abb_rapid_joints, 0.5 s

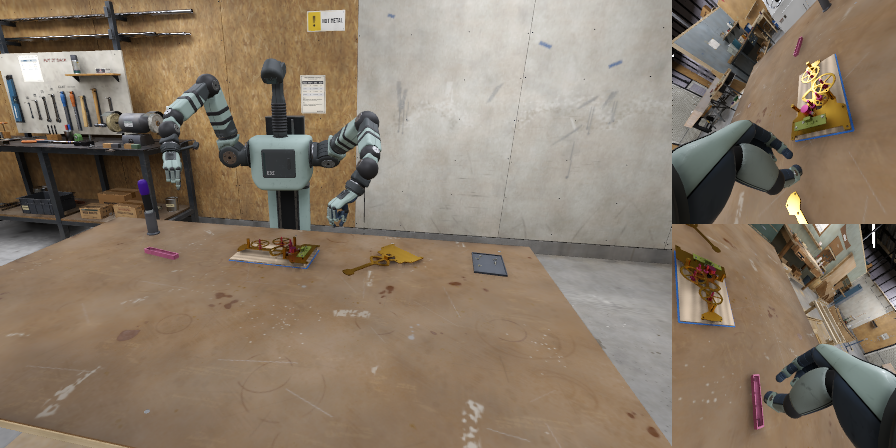R joints 170 7 -24 116 -24 -23 -30, 471 -291 222, -1 -1 -100, 94 34 -1, 9, tips 13 24 104, 13 54 105, 6 37 62, -8 34 55. L joints 132 33 14 77 -6 -48 -75, 580 265 123, 0 -1 -100, -46 89 0, 4, tips 13 -27 103, 14 -51 104, 6 -37 59, -9 -34 53. Torso joints 597. Base. Camera 1691 290 526, -94 -3 -34, -3 100 0
T_ROB_R: MoveAbsJ [170.4,7.5,-24.4,116.1,-24.4,-22.6,-30.4], vmax, fine, tool0;
T_ROB_R: g_MoveTo 8.7;
T_ROB_R: Set_thumb [12.9,24.1,104.4];
T_ROB_R: Set_index [12.8,54.1,105.4];
T_ROB_R: Set_middle [5.6,36.6,62.1];
T_ROB_R: Set_ring [-8.4,33.8,55.1];
T_ROB_L: MoveAbsJ [132.2,33.2,14.3,76.7,-6.2,-48.3,-75.2], vmax, fine, tool0;
T_ROB_L: g_MoveTo 4.3;
T_ROB_L: Set_thumb [13.3,-27.2,102.9];
T_ROB_L: Set_index [14.0,-51.3,103.8];
T_ROB_L: Set_middle [5.7,-36.9,59.2];
T_ROB_L: Set_ring [-8.6,-33.6,52.7];
Set_torso [597.1];
Set_base [0.0,0.0,0.0];

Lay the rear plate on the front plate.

T_ROB_R: g_MoveTo 8.4;
T_ROB_R: Set_thumb [12.8,24.4,104.3];
T_ROB_R: Set_index [12.9,54.1,105.6];
T_ROB_R: Set_middle [5.5,36.8,61.7];
T_ROB_R: Set_ring [-8.4,34.0,54.4];
T_ROB_L: MoveAbsJ [123.5,39.8,12.0,59.7,-9.7,-56.8,-77.8], vmax, fine, tool0;
T_ROB_L: g_MoveTo 0.3;
T_ROB_L: Set_thumb [13.3,-30.1,102.9];
T_ROB_L: Set_index [13.9,-48.0,103.9];
T_ROB_L: Set_middle [5.7,-37.0,54.5];
T_ROB_L: Set_ring [-8.6,-34.2,49.7];
Set_base [0.1,0.0,0.0];
